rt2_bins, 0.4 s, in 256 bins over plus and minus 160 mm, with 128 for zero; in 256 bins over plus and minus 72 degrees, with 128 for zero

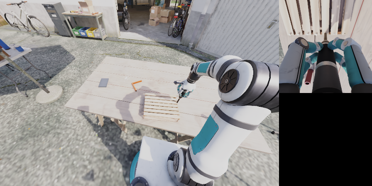R 562 -39 970, 0 3 -100, 68 -73 -2, 29, tips 0 -22 145, 22 -8 145, 14 18 145, -11 18 144, -20 -6 145. Base. Head 13 51. Camera 15 204 1578, 61 14 -78, 22 -97 0

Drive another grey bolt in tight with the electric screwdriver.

0 128 128 131 128 128 128 232 128 128 128 129 128 128 128 128 128 127 127 129 128 128 128 128 128 128 128 128
